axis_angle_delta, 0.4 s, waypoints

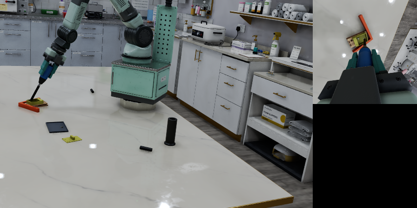R 313 -371 168, 28 -34 -90, 82 -40 41, 37. Camera 1778 732 598, -90 -32 -29, -36 93 10

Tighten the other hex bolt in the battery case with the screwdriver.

position: 1.1 -1.2 2.2; rotation: 0.77 0.62 -0.13 11.5; gripper: 0.0
